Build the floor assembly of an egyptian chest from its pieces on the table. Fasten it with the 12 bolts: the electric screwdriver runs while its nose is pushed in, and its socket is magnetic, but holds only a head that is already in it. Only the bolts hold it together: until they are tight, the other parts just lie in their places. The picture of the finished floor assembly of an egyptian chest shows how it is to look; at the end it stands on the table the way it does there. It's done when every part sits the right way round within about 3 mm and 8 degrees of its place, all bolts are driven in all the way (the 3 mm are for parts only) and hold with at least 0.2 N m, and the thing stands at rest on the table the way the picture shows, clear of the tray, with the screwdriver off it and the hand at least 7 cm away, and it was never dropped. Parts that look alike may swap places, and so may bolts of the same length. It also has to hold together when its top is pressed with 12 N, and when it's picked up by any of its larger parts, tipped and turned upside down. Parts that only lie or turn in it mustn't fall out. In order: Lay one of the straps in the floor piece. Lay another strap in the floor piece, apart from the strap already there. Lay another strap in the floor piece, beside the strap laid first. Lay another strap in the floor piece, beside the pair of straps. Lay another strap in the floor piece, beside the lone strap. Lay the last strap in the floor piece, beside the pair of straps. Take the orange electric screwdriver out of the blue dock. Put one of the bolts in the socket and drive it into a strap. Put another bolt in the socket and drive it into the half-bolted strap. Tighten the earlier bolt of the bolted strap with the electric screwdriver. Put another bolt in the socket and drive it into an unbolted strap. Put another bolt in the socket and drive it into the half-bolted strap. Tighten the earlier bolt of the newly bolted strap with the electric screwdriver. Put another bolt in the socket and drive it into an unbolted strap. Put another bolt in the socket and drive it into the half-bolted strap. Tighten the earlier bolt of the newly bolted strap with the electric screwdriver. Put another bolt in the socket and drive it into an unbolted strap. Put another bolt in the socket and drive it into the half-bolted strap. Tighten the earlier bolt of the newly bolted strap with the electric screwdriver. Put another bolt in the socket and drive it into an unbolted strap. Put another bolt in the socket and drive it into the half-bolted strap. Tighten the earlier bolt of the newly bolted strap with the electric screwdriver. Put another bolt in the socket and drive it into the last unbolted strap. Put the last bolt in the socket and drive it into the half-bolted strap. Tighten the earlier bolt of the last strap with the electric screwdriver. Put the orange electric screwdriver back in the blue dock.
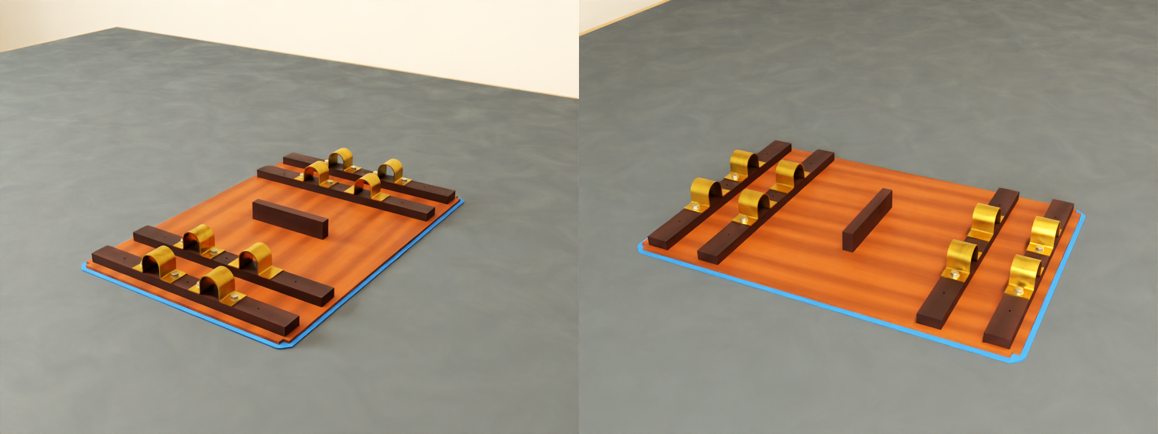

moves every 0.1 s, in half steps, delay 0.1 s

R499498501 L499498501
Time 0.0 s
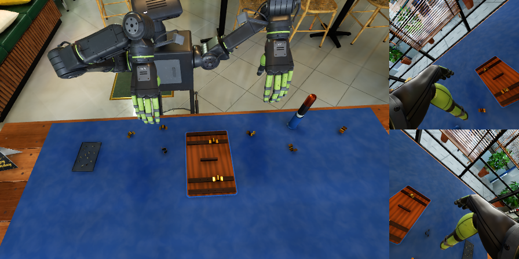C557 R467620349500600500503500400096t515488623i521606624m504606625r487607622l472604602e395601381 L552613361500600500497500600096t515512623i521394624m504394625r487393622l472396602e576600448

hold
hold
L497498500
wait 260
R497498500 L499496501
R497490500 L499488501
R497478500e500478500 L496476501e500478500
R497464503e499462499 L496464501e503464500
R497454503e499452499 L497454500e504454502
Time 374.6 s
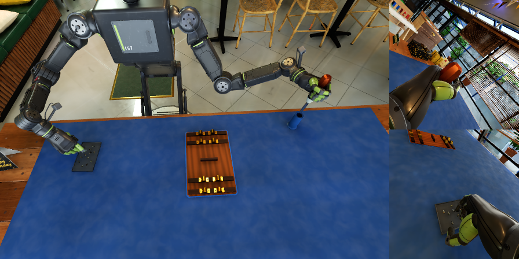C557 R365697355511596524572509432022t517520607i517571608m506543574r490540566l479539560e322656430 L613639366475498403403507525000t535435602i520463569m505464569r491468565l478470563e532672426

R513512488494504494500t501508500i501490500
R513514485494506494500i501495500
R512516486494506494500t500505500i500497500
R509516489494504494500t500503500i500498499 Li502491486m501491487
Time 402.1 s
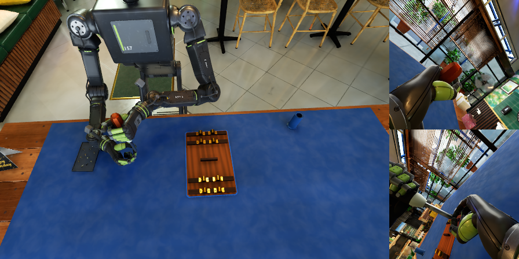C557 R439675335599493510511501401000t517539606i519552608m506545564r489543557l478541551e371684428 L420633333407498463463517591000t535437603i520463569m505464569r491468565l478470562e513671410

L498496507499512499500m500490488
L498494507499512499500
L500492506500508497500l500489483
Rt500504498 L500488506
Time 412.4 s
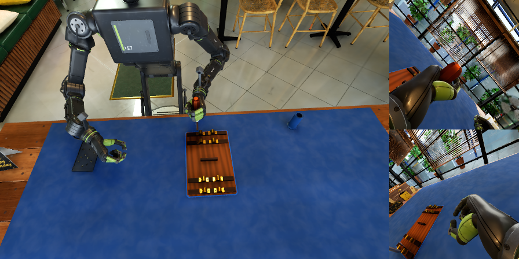C557 R428675335590542509510501400002t517534607i518559608m507543575r490540566l479539560e347673421 L486655362425497434435510575000t535437603i520463569m506464569r491468565l478470562e532672481

hold
hold
Lm499490488
hold
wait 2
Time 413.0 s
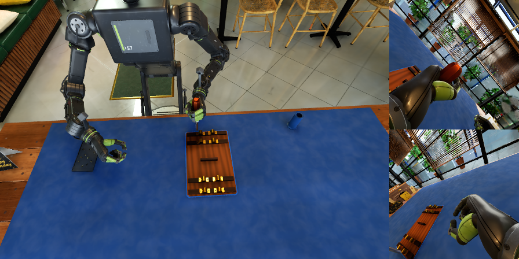C557 R428675335590542509510501400002t517534607i518559608m507543575r490540566l479539560e347673421 L485655362425497434435509575000t535437603i520463569m505464569r491468565l478470562e533672481

hold
hold
hold
hold
hold
Lm500490488
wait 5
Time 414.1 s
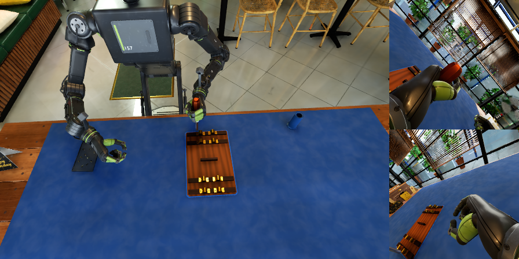C557 R428675335590542509510501400002t517534607i518559608m507543575r490540566l479539560e347673421 L485655362425497434435509575000t535437603i520463569m505464569r491468565l478470562e533672481

hold
hold
hold
Ll500489484
hold
hold
hold
Lm500490488
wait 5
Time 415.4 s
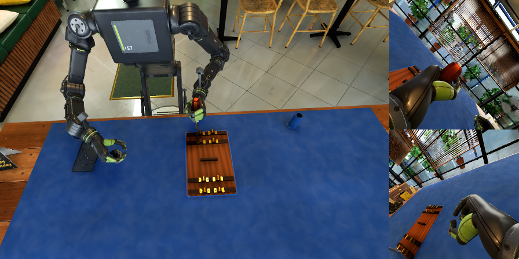C557 R428675335590542509510501400002t517534607i518559608m507543575r490540566l479539560e347673421 L485655362425497434435509575000t535437603i520463569m505464569r491468565l479470562e533672481

hold
hold
Lr499488488
hold
hold
hold
hold
Lr499489487
Ll499490484
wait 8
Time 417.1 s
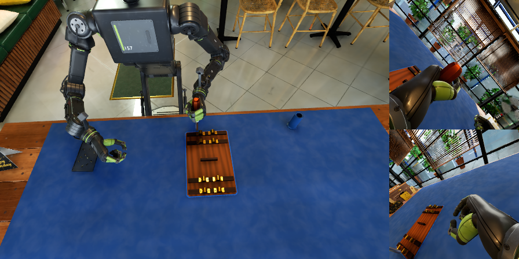C557 R428675335590542509510501400002t517534607i518559608m507543575r490540566l479539560e347673421 L485655362425497434435509575000t535437603i520463569m506464569r491468565l478470562e533672481

hold
hold
hold
hold
Lm500490489
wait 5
L500498500
L500500500
